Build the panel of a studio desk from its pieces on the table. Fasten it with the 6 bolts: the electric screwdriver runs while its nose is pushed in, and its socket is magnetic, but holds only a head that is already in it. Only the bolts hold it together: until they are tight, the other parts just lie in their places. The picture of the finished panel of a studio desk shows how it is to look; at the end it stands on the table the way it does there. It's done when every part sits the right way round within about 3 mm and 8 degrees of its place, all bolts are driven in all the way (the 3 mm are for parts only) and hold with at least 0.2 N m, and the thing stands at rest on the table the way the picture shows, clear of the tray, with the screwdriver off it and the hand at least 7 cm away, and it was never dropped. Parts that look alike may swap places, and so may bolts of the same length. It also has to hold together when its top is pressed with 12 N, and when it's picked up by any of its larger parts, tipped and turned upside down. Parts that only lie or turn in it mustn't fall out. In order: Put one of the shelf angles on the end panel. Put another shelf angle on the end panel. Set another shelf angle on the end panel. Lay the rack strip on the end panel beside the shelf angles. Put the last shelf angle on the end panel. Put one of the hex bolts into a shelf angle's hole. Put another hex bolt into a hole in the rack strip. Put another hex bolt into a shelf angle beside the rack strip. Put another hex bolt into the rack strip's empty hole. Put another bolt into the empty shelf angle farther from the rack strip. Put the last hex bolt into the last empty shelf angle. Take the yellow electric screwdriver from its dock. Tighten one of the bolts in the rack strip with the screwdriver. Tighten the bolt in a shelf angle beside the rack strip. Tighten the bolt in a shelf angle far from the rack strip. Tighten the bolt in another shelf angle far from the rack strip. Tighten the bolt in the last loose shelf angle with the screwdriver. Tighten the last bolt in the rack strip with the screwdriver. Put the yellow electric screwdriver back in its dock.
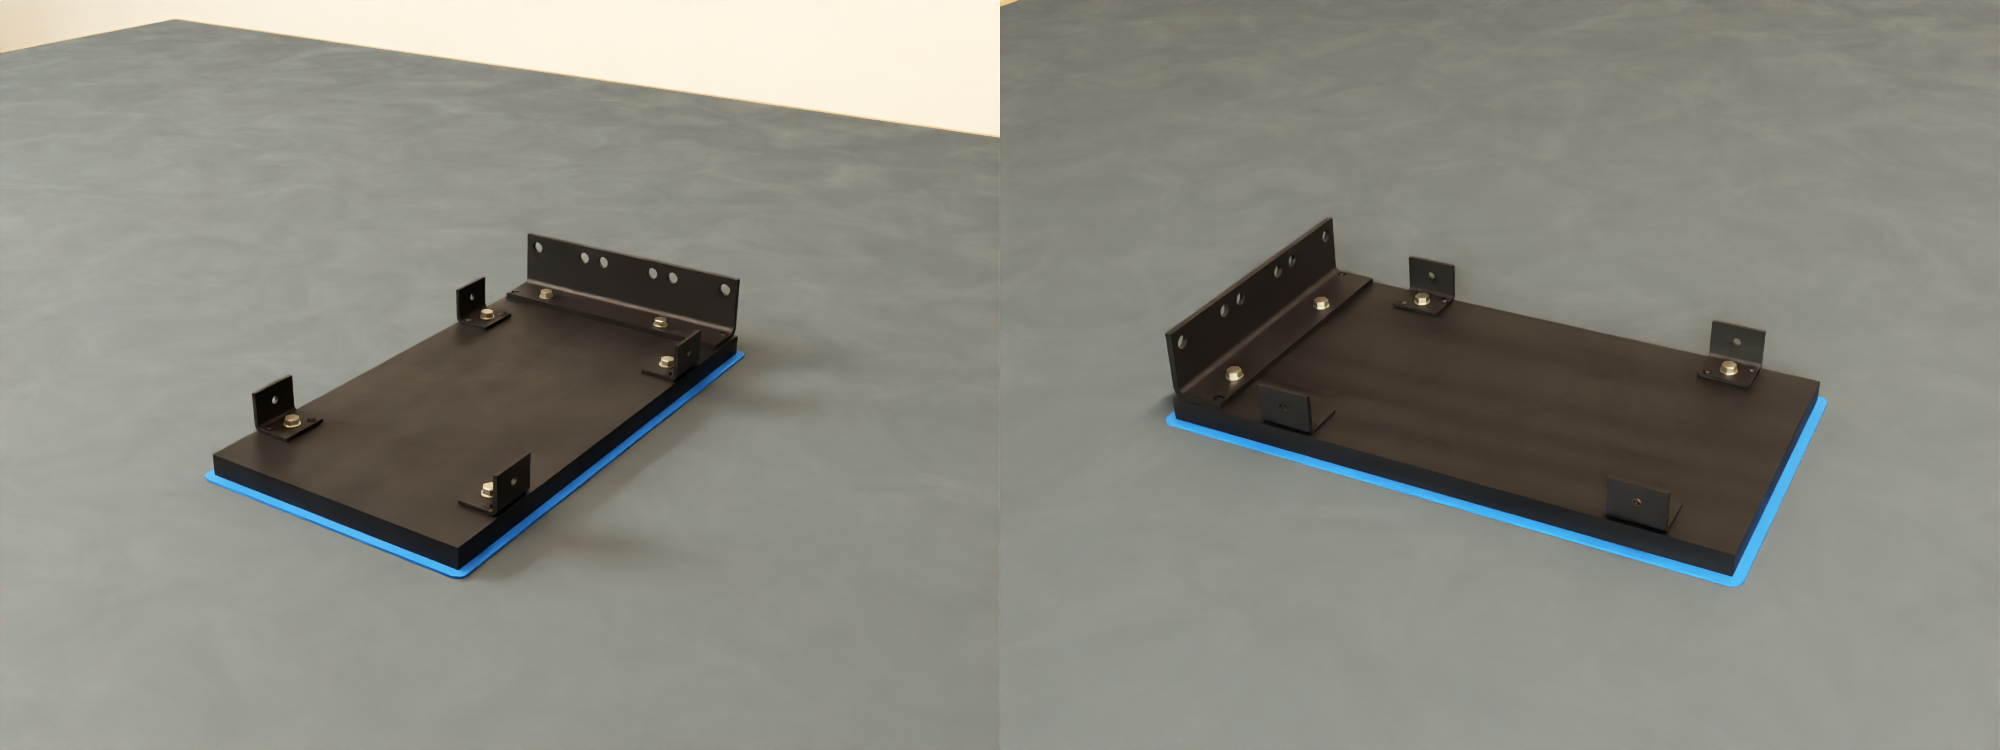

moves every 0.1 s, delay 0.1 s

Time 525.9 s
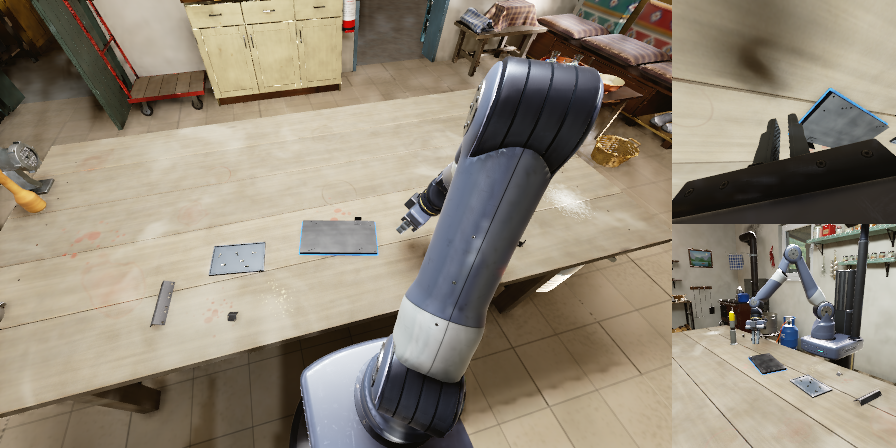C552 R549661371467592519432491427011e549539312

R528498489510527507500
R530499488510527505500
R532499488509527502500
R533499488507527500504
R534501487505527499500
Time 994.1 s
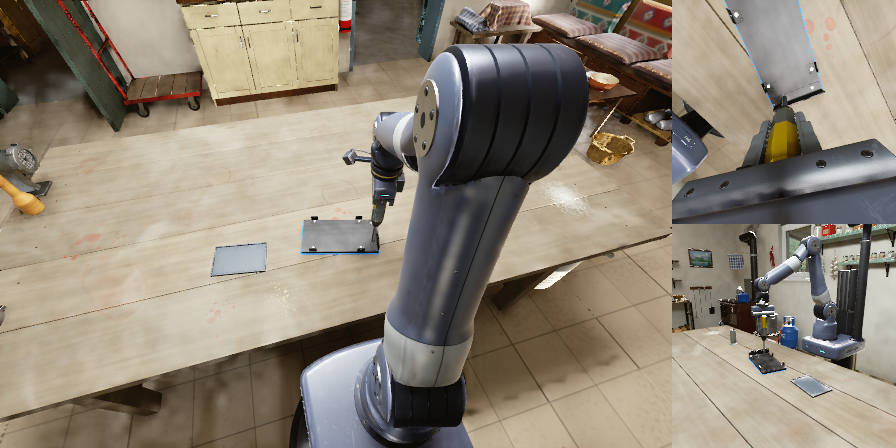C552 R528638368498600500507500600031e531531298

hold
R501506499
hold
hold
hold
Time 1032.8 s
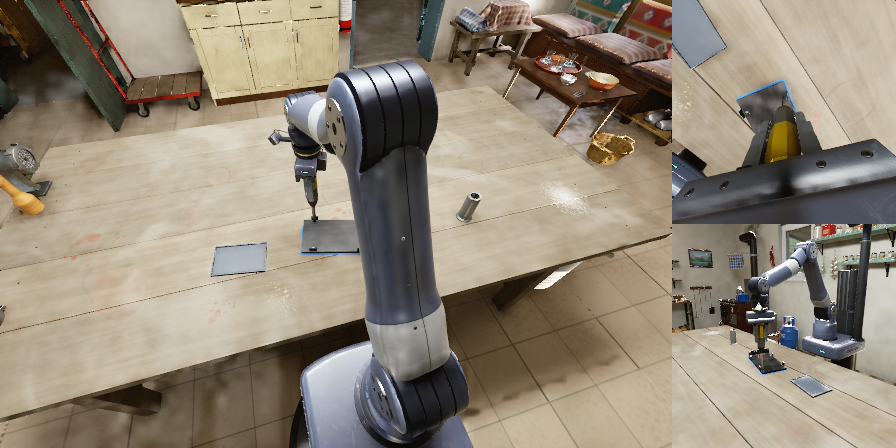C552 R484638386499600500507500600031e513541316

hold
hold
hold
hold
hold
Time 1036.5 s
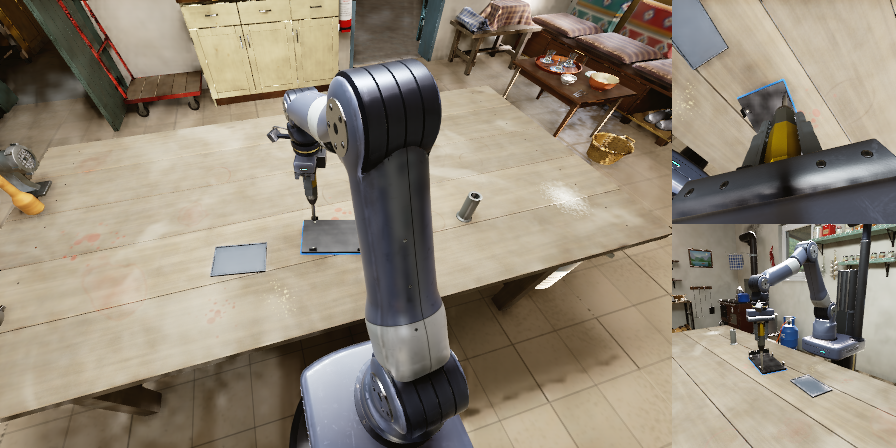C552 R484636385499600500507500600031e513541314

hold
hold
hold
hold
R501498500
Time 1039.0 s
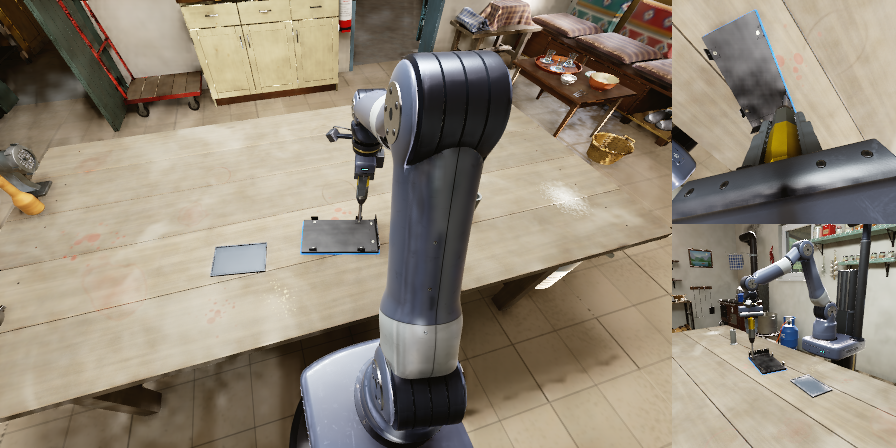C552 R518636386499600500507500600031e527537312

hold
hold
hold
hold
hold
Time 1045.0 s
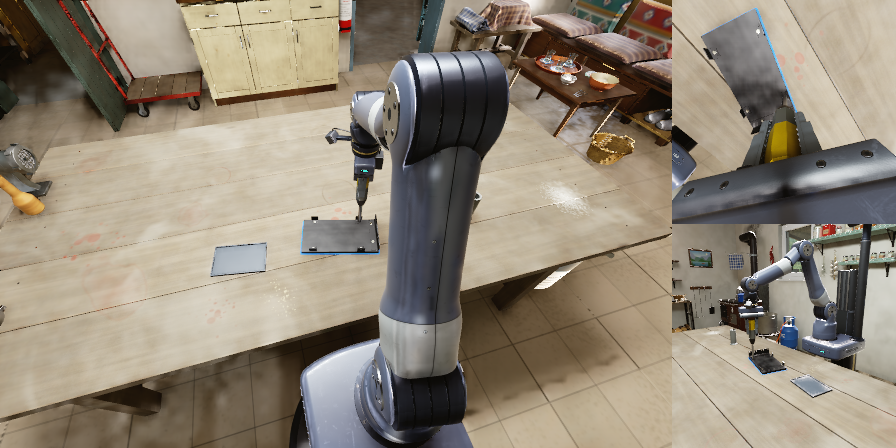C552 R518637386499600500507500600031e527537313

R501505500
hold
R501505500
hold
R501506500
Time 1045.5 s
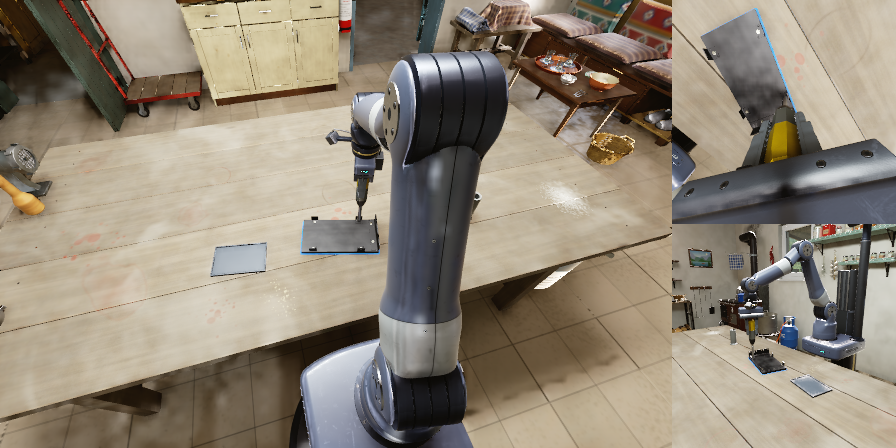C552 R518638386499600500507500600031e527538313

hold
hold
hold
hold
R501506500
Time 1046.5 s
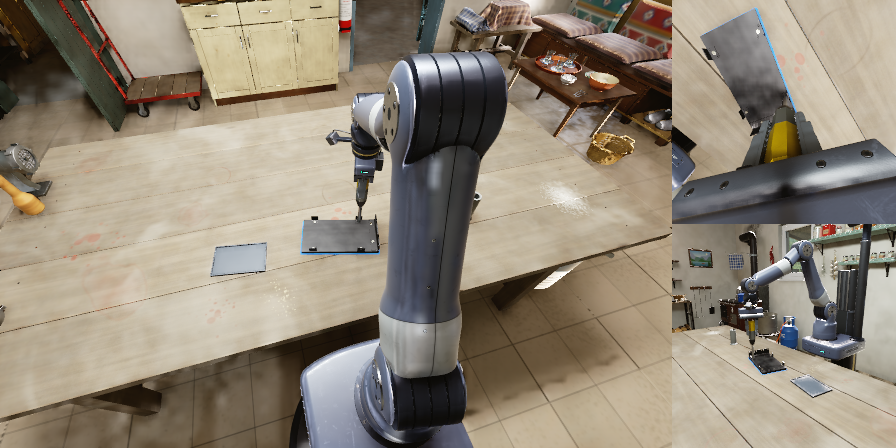C552 R518638386499600500507500600031e527538313

hold
hold
R500506500
hold
R501506500
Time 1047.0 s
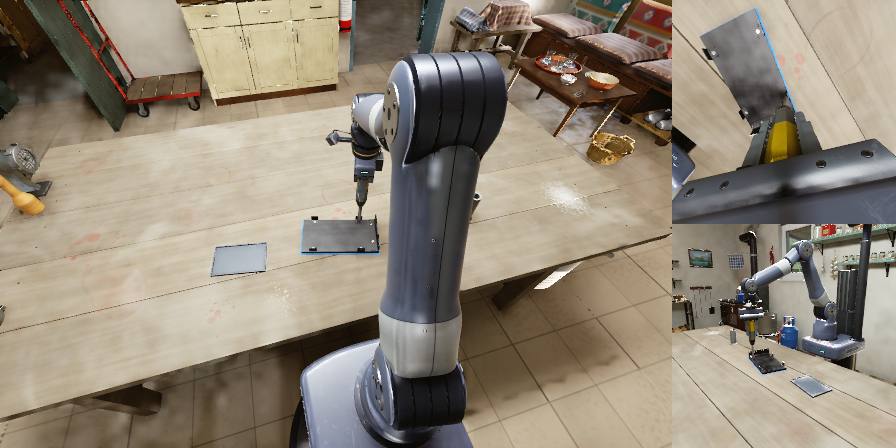C552 R518638386499600500507500600031e527538313

R501506500
hold
hold
R501506500
hold
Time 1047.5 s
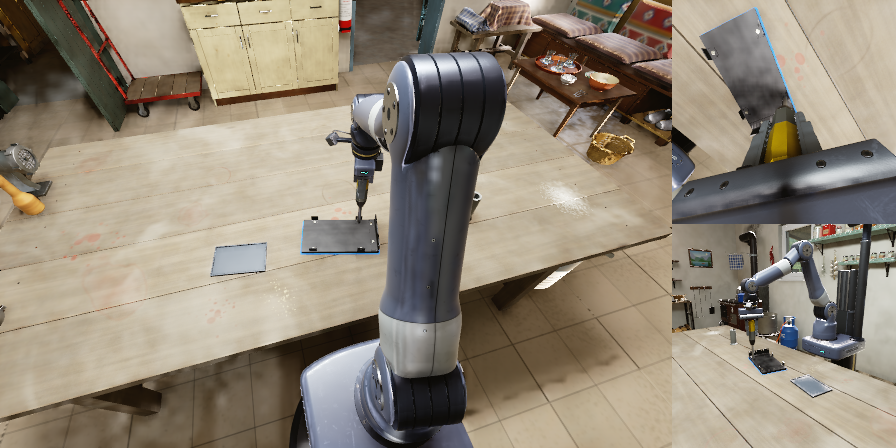C552 R518639386499600500507500600031e527538314

hold
hold
hold
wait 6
R501500500
R501491500
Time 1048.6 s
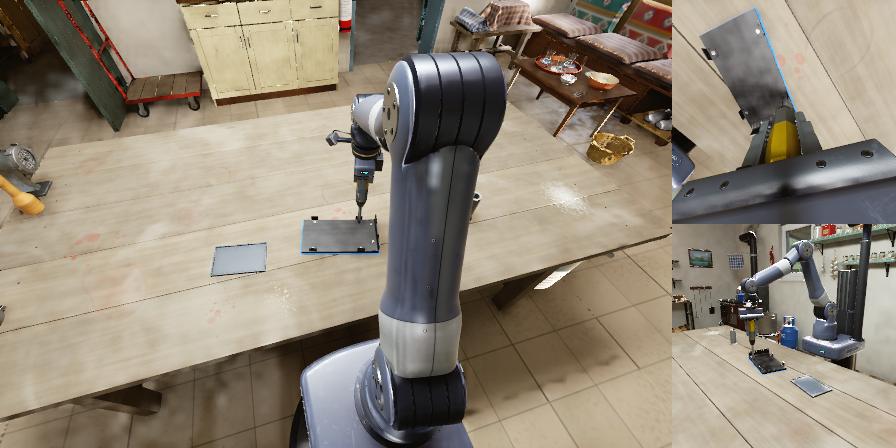C552 R518639386499600500507500600031e527538314

R501488500
R501492500
hold
hold
hold
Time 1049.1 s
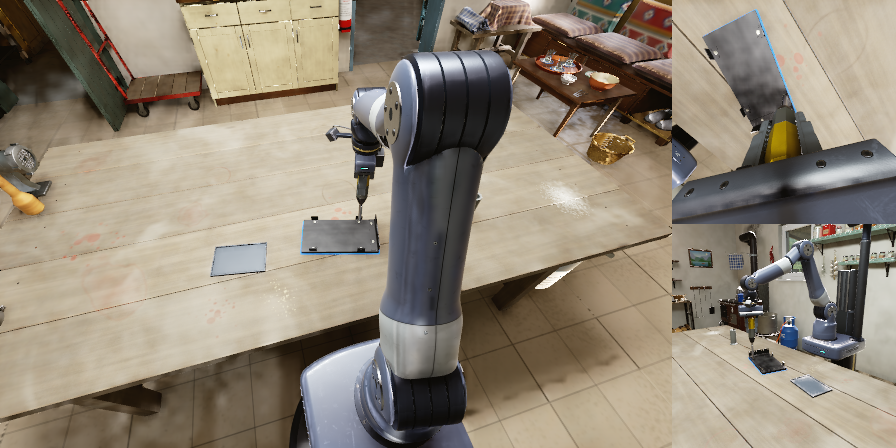C552 R518636386499600500507500600031e527537312

hold
hold
hold
hold
hold
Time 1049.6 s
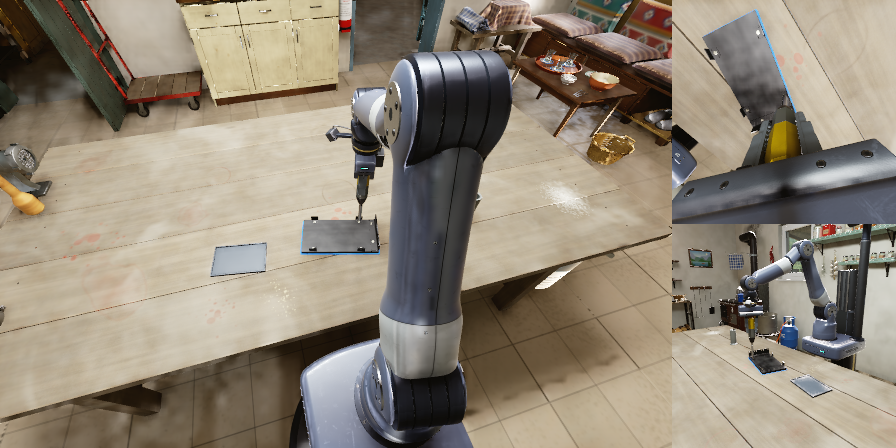C552 R518636386499600500507500600031e527537312

hold
R500498499
R501493499
R503487498
R512487495
R521491492
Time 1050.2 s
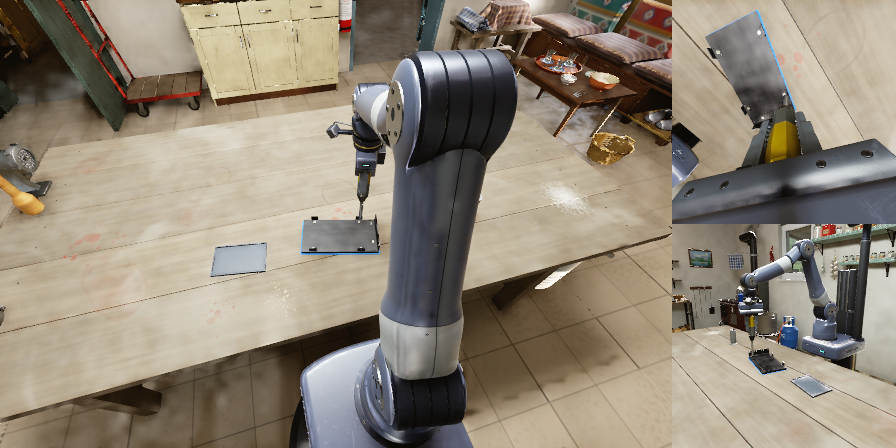C552 R519632386499600500507500600031e527536310

R521499493
R516506496
R508509499
R503510499
R501507499
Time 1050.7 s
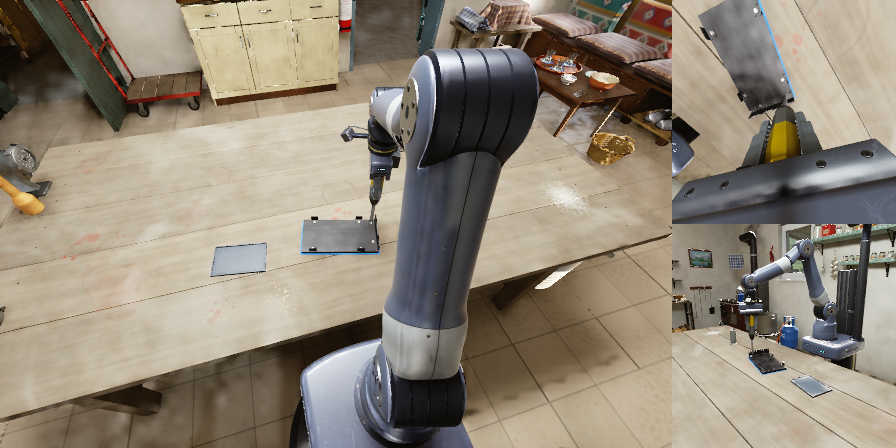C552 R527635384499600500507500600031e530536309

hold
R500499500
hold
hold
hold
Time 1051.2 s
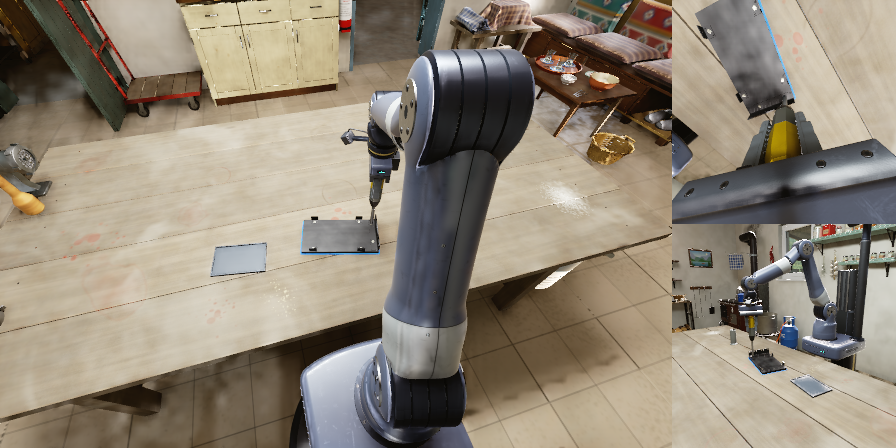C552 R527636384499600500507500600031e530536310

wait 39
R500500499
R500502499
R500504500
R500505500
R500505500
hold
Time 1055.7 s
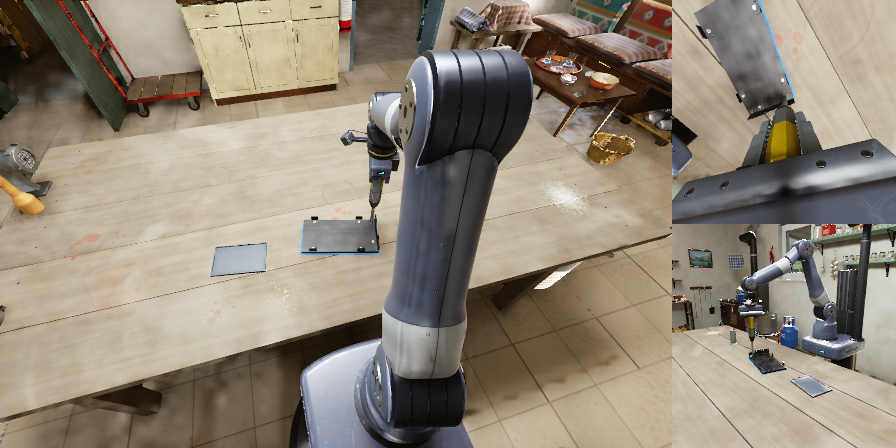C552 R527637384499600500507500600031e530536310

R500504500
R500505500
hold
R500505500
hold
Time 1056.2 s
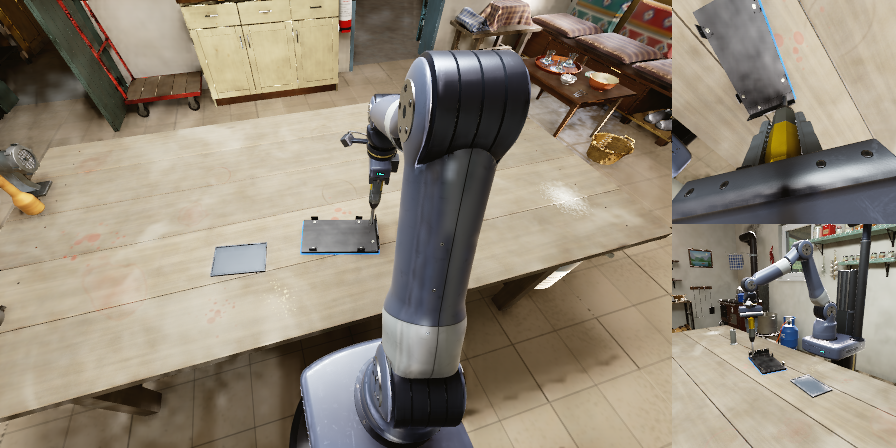C552 R527638384499600499507501600031e530537311

R500505500
R500506500
hold
hold
hold
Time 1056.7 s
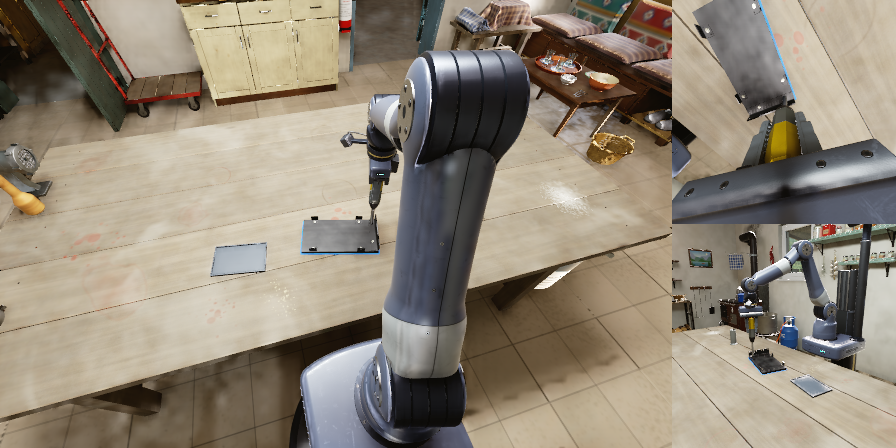C552 R527638384499600500507501600031e530537311

R500506500
hold
hold
R500506500
hold
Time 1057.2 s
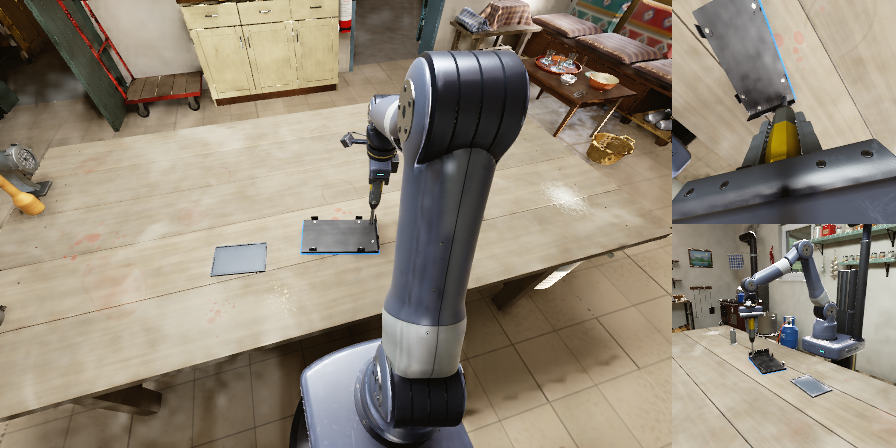C552 R527638384499600499507501600031e530537311

hold
R500506500
hold
R500506500
hold
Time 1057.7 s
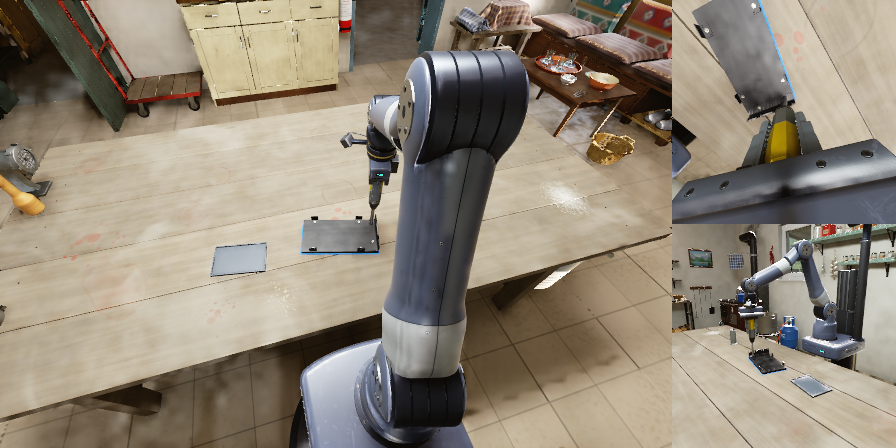C552 R527638384499600499507501600031e530537312

R500506500
hold
R500506500
hold
R501507500
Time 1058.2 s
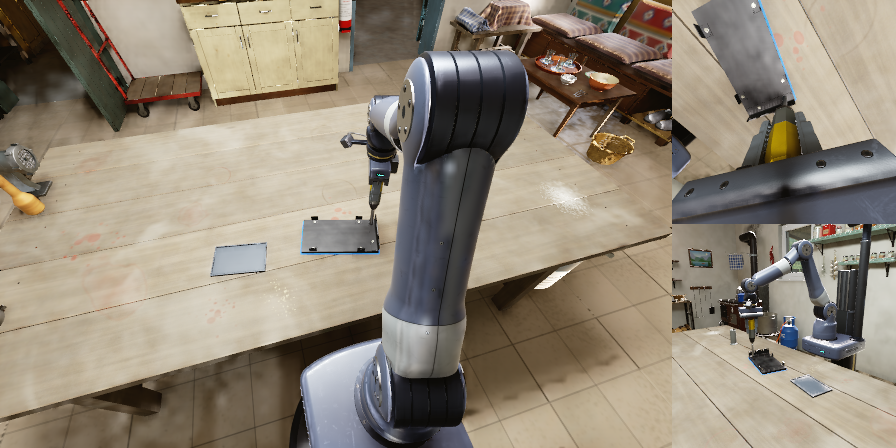C552 R527638384499600499507501600031e530537312

hold
R500506500
hold
hold
hold
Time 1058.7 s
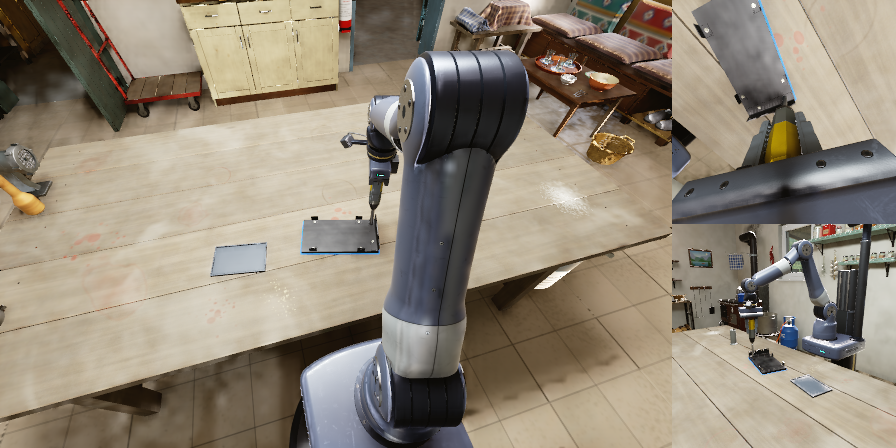C552 R527638384499600500507501600031e530537312

hold
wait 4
R500502500
R500493500
R501487500
R501490500
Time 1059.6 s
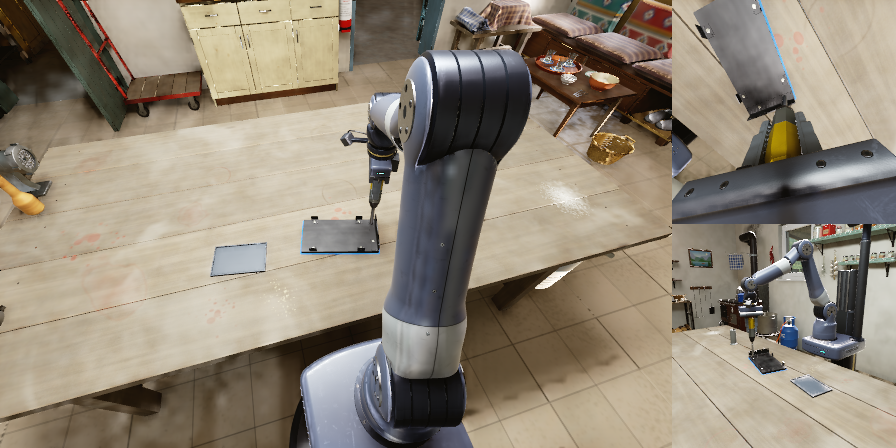C552 R527637384499600500507500600031e530536310

hold
hold
hold
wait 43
R500493499501500500500
R501484499502500500500
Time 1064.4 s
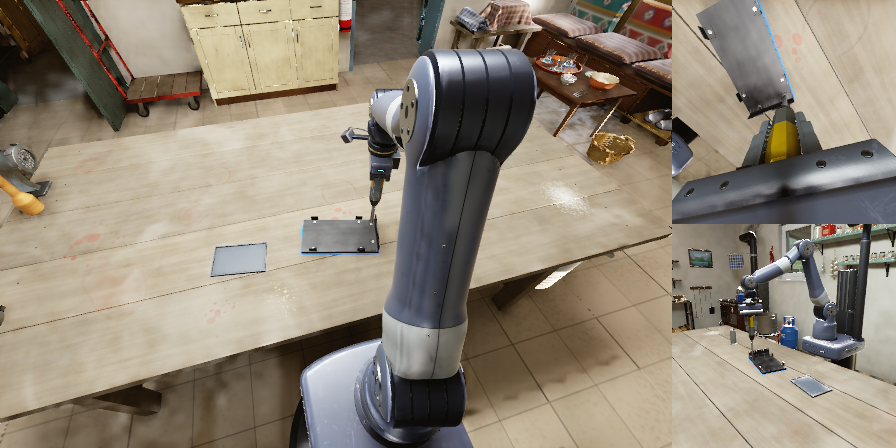C552 R527635384499600500507500600031e530536309

R504474500504500500500
R507466502506500500500
R509459501507499500500
R512452499508498500500
R518450501508497499500
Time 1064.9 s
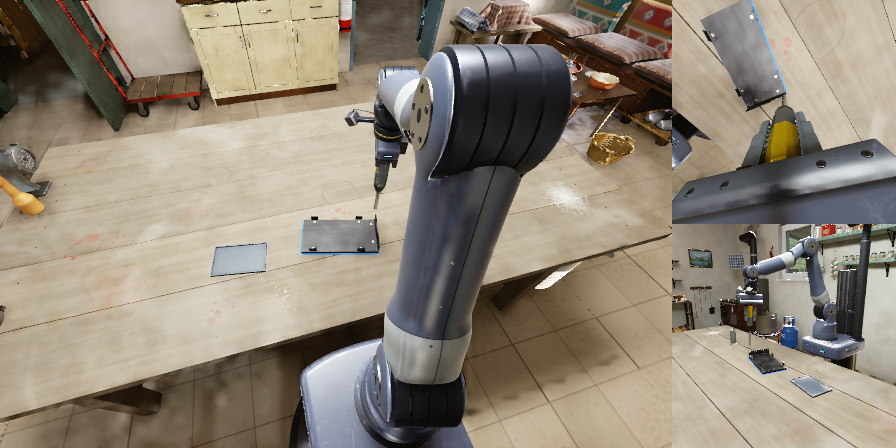C552 R530620384499600509506492599031e531532300

R525453505506497498500
R533462507503498498500
R541470506
R548480507498500499500
R551489509497501498500
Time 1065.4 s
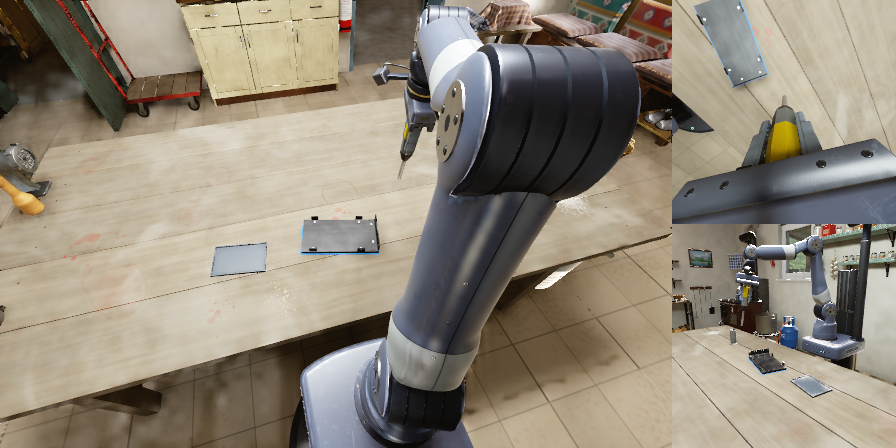C552 R542599387500598517502483598031e535530293

R553495509496501499500
R553497507495501500500
R553499505495500500500
R552501504496500500500
R549504503497500500500
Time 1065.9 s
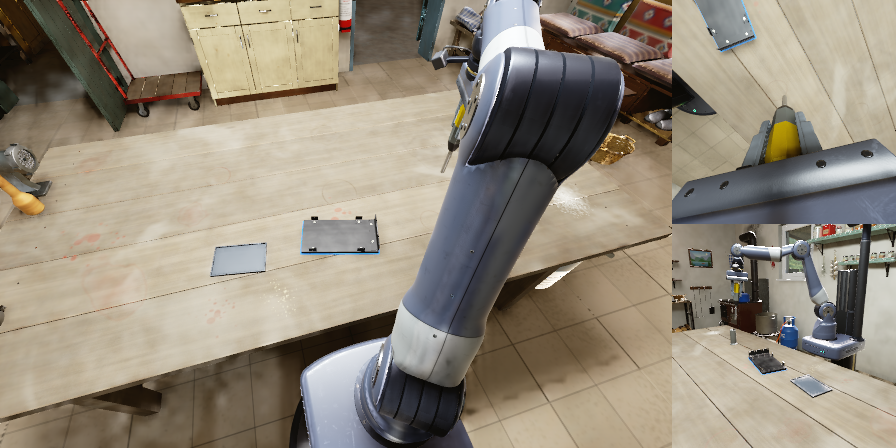C552 R573595391501600509503491600031e545535306

R546507503497501500500
R538511504497502501500
R532516504497502501500
R524517502498502501500
R516514501498502501500
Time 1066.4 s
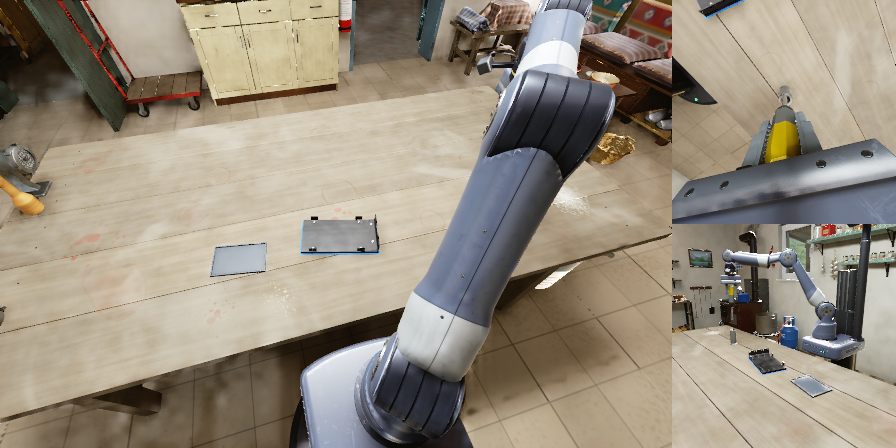C552 R596601394499600503505497600031e557545318

R508508500
hold
hold
hold
hold
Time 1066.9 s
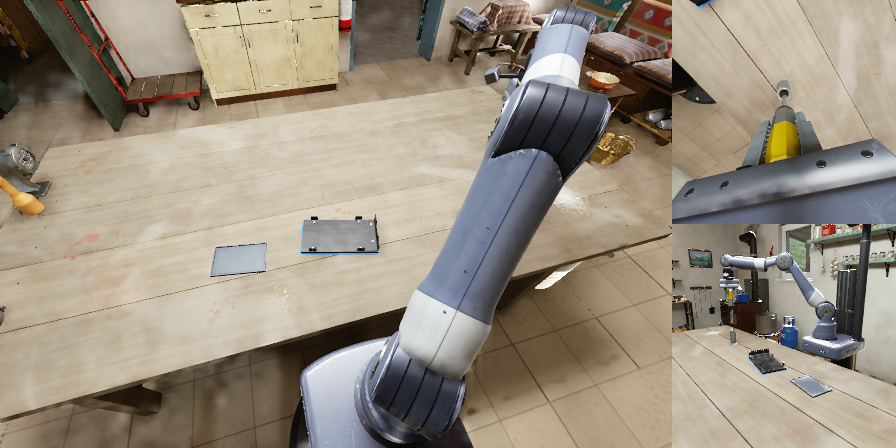C552 R601605395498600501507499600031e561548320

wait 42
R500501499
R501508499
R501516499
R500523498
R500529499501500499500
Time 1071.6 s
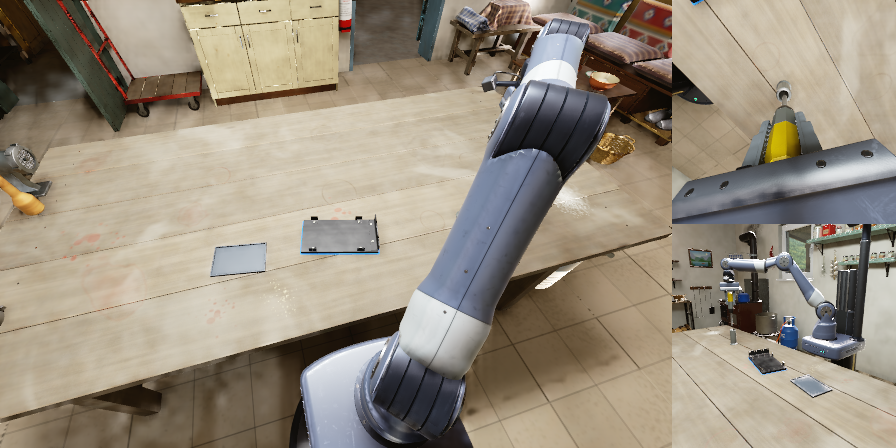C552 R601611395498600501507499600031e561549320

R500533500
R500533500500500500500
R499531500
R499527499
R499524499
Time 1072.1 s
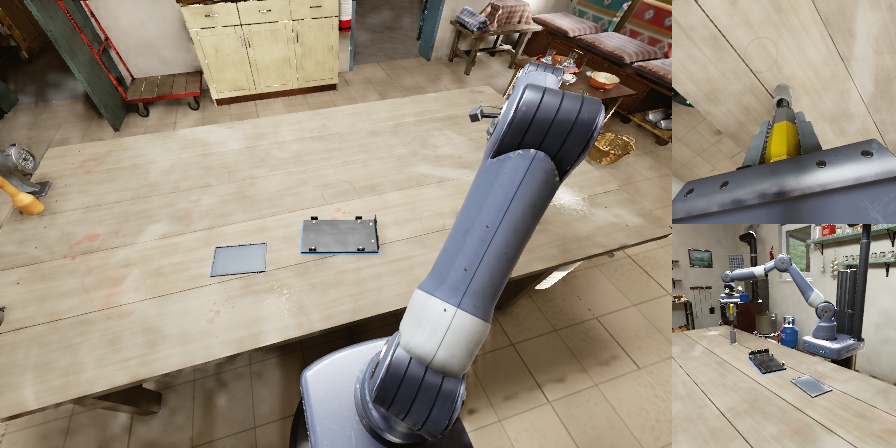C552 R601629395498600501507499600031e562550322

R499520499
R499515499
R499510499
R499507499
hold
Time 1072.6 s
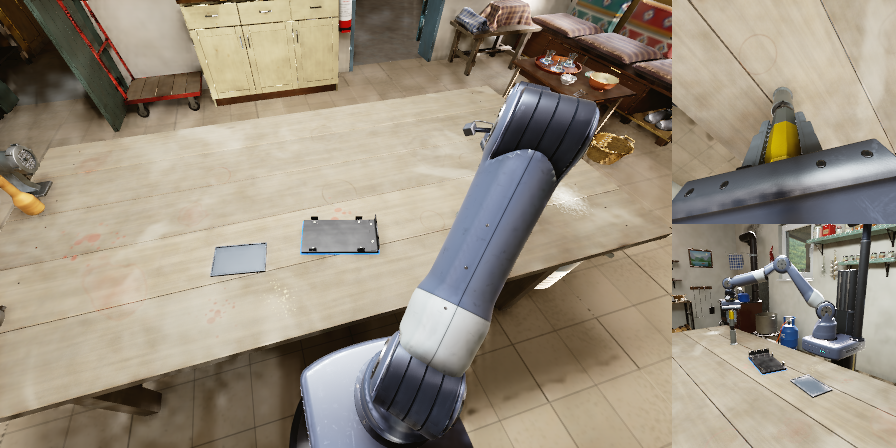C552 R601637395499600502507498600031e563552324

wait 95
R500504499
R500499498
R500495498
R499492499
R499492500
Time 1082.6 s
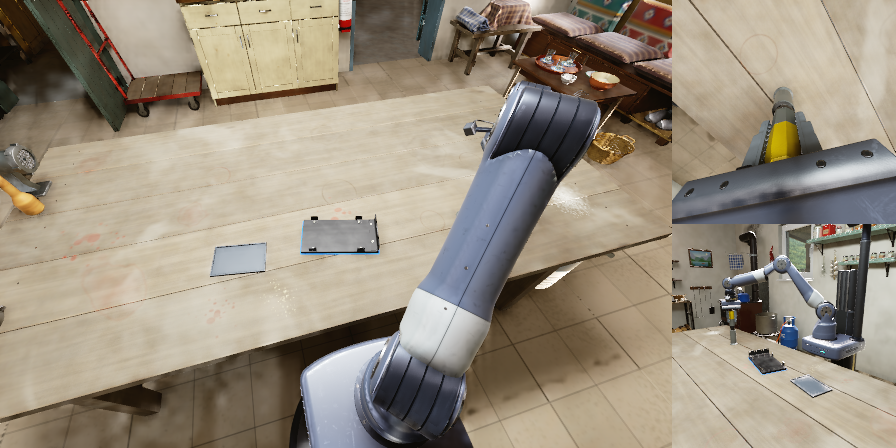C552 R601637395498600501507499600031e563552324

hold
hold
R500498499
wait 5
R500498498
R501499496
hold
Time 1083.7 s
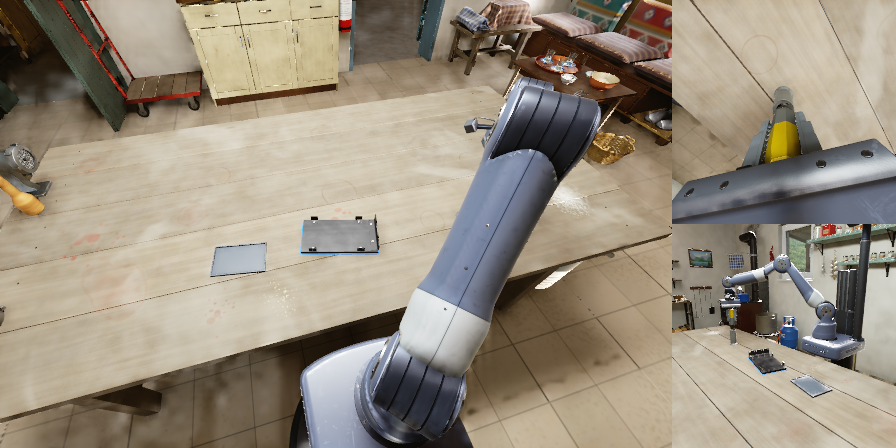C552 R601635395499600501507499600031e562551323

R500500498
R500501499
R500503499
R500503499
R500503498
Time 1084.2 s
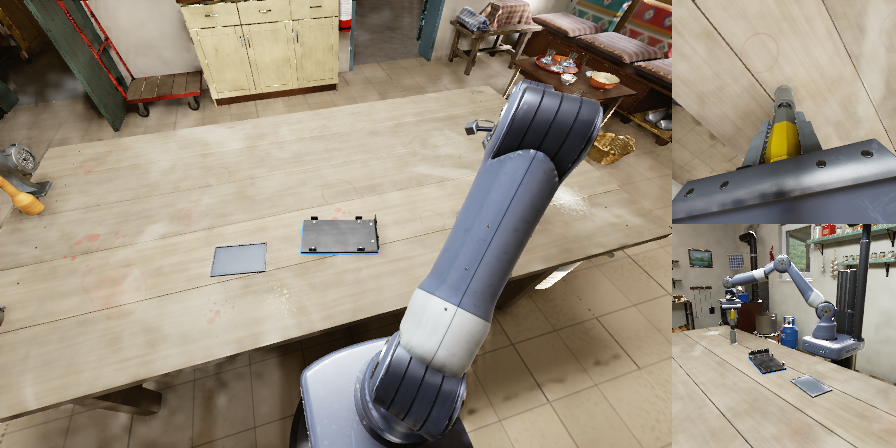C552 R602636394499600501507499600031e563552323

R500503498
R500503499
R500503500
R500504499
R500503498
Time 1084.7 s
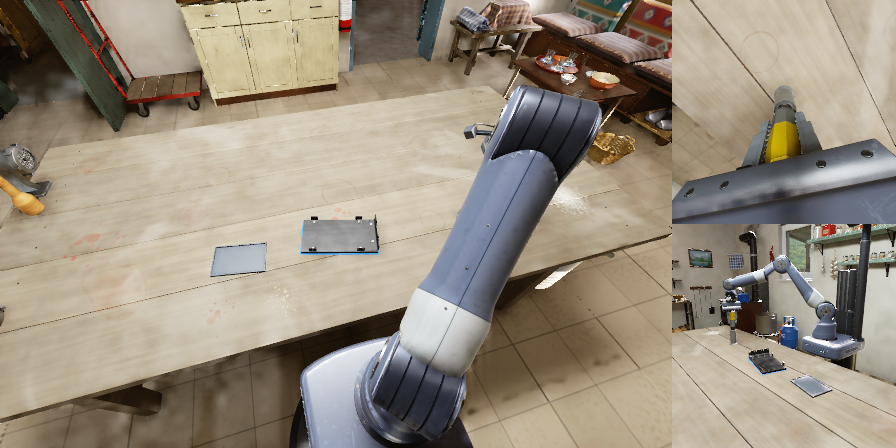C552 R602638394498600501507499600031e563552324

hold
R500498499
hold
hold
hold
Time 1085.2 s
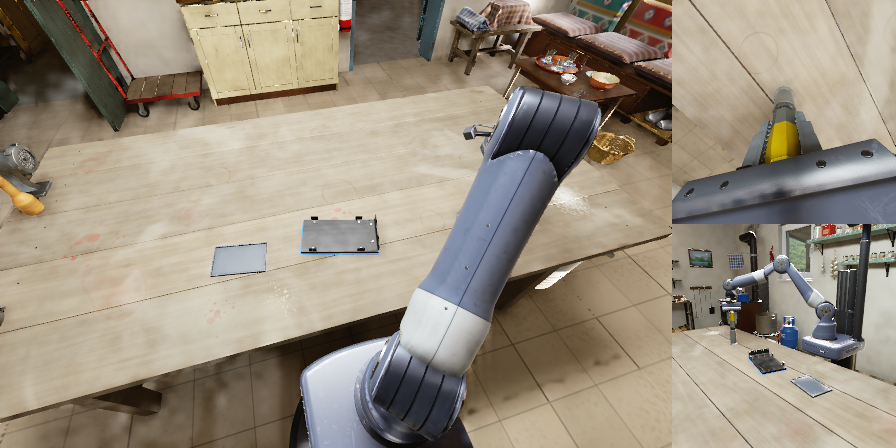C552 R602639394498600501507499600031e563552324

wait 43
R500500498500500500524
hold
hold
hold
hold
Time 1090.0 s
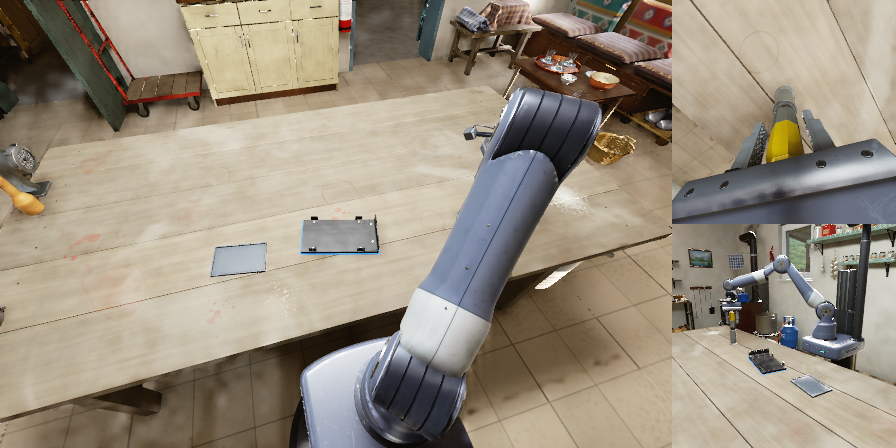C552 R602639394498600501507499600054e563552324

hold
R500498499
R500494499
R500489499
R500480499
R499473499
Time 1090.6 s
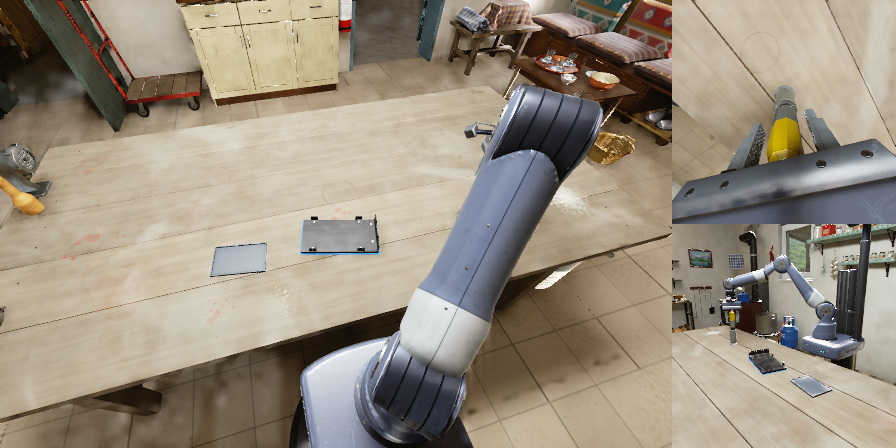C552 R602637394498600501507499600055e563552323

R499467499
R499464500
R499465500
R499470500
R499479499
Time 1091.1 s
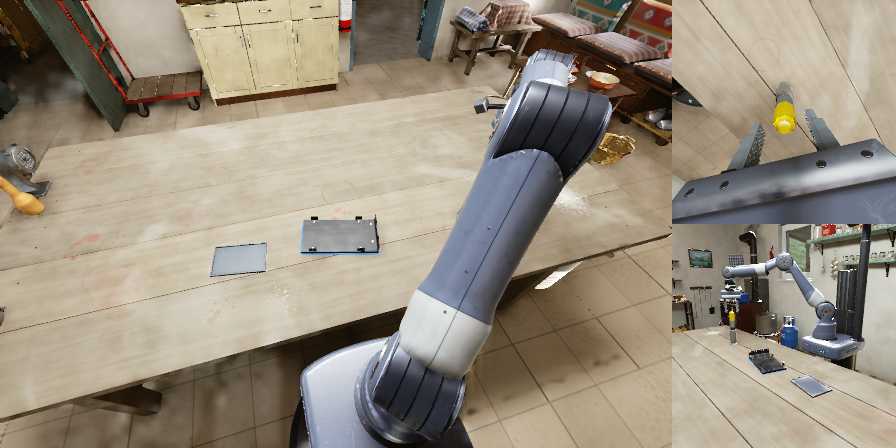C552 R602620394498600501507499600055e561548320

R499487499
R500494499
hold
hold
hold
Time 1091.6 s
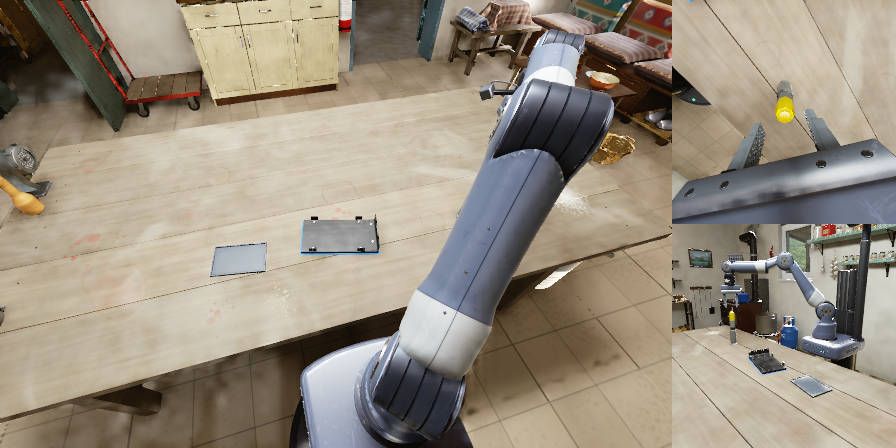C552 R602614394498600501507499600055e561548320

hold
hold
hold
hold
hold
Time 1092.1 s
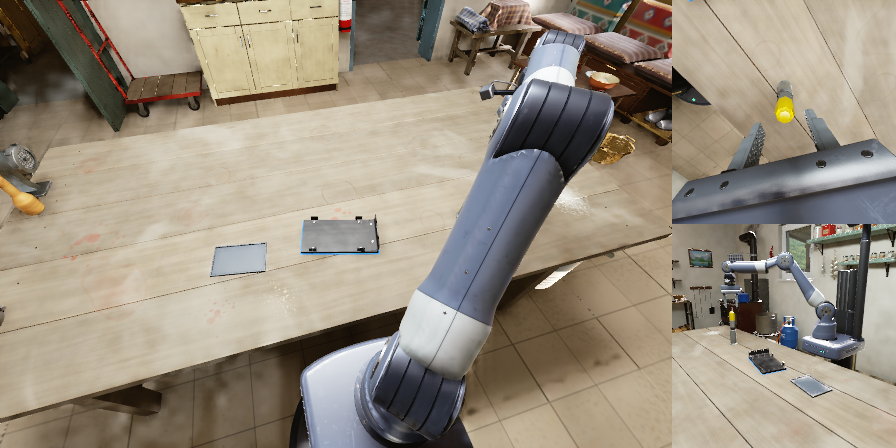C552 R602614394498600501507499600055e561548320

hold
hold
hold
hold
hold
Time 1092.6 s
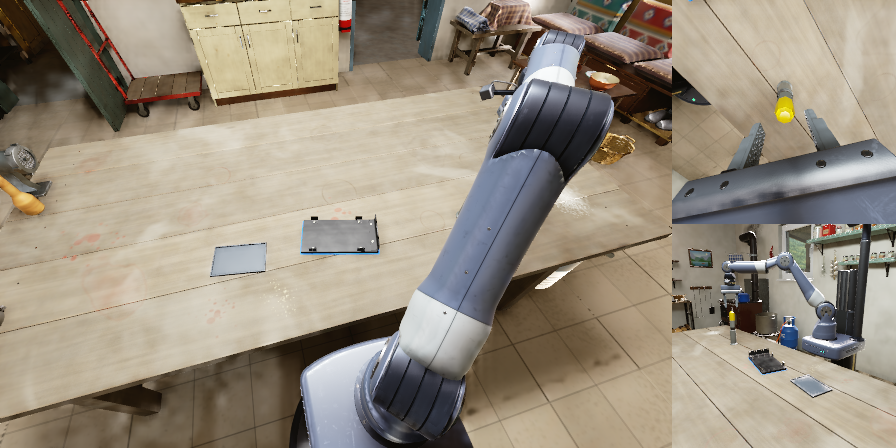C552 R602614394498600501507499600055e561548320

done
